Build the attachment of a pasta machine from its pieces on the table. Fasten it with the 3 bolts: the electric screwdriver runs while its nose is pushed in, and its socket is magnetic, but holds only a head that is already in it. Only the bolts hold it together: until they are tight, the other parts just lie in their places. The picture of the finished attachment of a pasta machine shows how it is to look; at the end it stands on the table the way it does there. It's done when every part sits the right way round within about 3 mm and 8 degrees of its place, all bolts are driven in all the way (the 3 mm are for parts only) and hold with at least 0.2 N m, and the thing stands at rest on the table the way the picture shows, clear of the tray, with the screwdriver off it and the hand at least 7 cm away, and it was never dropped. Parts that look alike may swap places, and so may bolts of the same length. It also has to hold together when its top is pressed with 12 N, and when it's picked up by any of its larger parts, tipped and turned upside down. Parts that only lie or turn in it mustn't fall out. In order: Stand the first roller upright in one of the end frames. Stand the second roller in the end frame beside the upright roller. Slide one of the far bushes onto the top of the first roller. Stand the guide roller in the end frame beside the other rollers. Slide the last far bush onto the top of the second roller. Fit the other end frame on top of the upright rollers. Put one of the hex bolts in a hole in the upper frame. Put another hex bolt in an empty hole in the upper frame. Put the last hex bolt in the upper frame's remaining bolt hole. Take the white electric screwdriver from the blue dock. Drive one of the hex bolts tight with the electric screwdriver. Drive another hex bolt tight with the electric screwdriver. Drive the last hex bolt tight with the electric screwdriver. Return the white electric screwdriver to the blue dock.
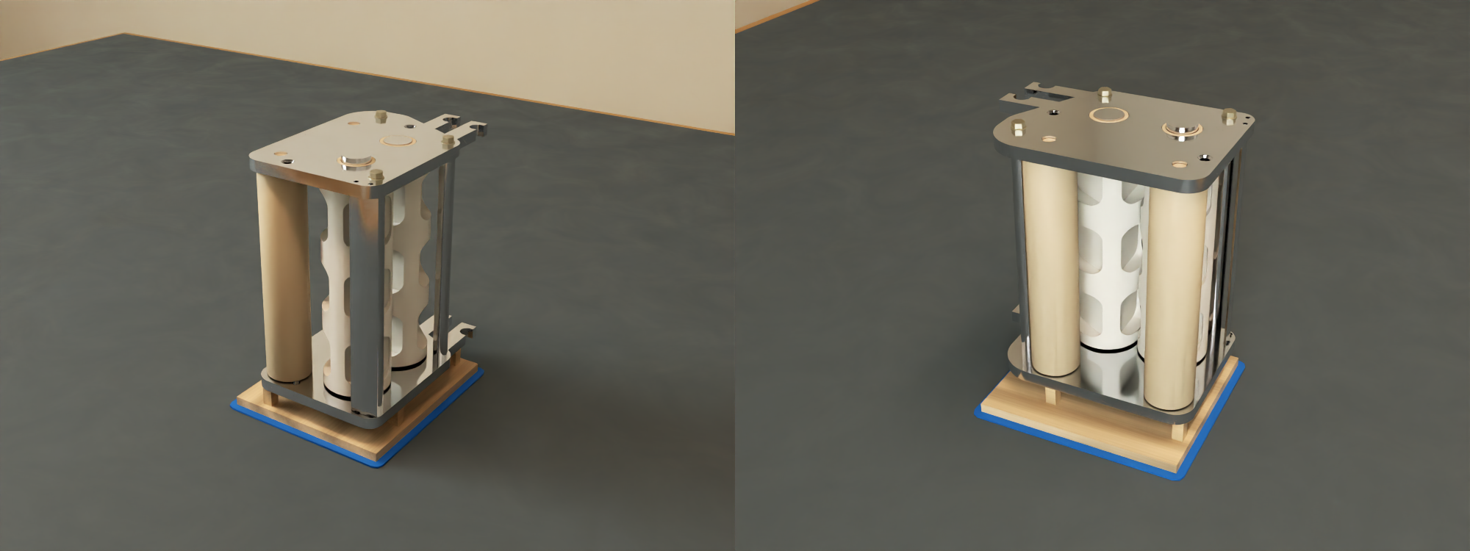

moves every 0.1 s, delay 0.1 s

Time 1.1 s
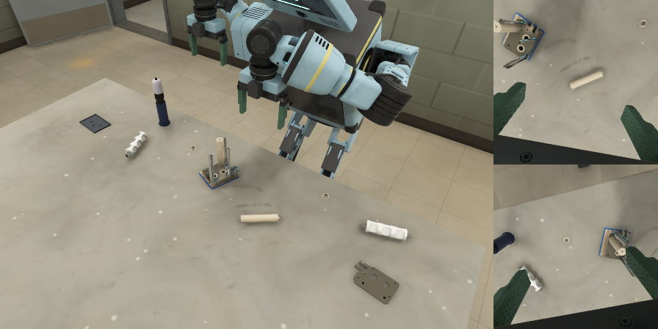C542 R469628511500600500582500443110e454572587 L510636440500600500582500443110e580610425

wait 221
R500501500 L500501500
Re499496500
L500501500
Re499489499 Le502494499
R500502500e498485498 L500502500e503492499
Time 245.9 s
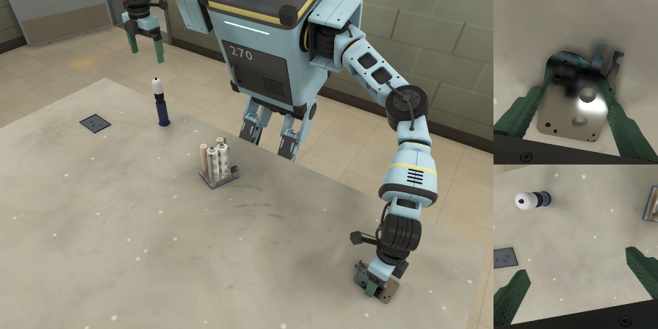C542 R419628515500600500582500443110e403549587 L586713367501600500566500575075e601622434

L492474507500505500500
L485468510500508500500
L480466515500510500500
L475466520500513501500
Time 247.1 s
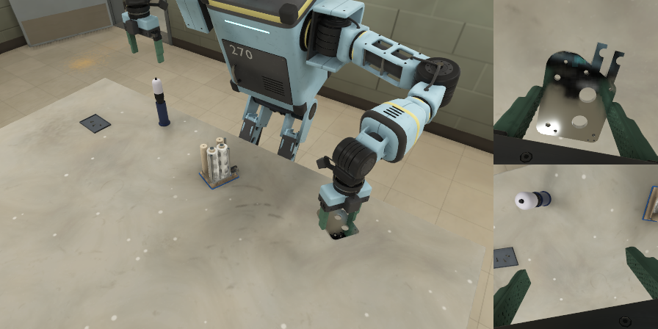C542 R419628515500600500582500443110e403548587 L557679391500600499595500530075e615608440

L462485531501517500500
L462487530500517501500e485494490
L463489530500518501500
L462490531500518500500
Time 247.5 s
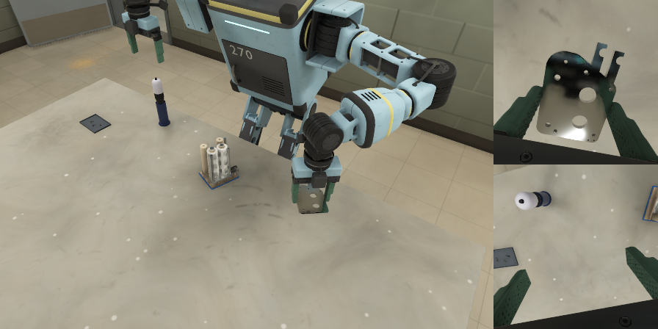C542 R419628515500600500582500443110e403548587 L540673405500600500600500505075e610606437

L461491532501518500500
L462494533501517500500e472494486
L462494533500518500500
L462495533500518500500
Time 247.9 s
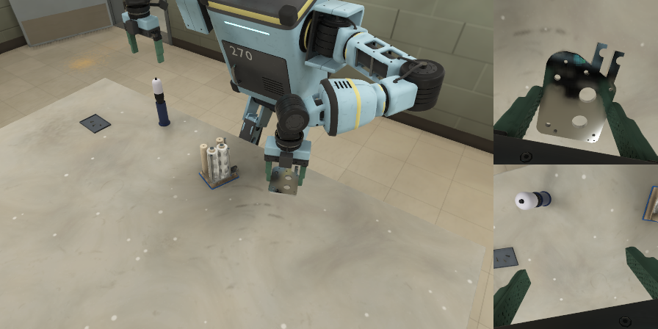C542 R419628515500600500582500443110e403550587 L522670420500600500597500475075e596604430

L461496532500518500500
L461500533500518500500
L461501532500518500500e457497492
L462501532501519500500
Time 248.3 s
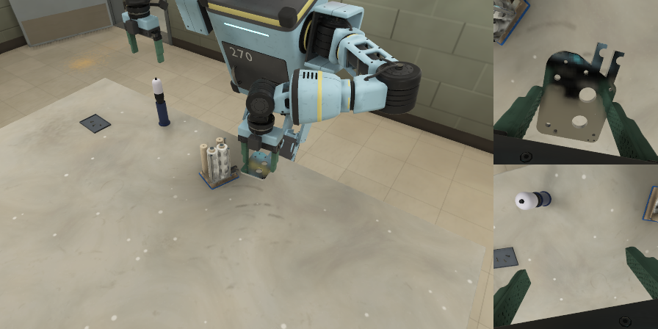C542 R419628515500600500582500443110e403550587 L507669433500600499588499452075e583603426

L462501531501519501500
L464505530500519500500
L467503526500517501500e460500500
L473504523500515501500
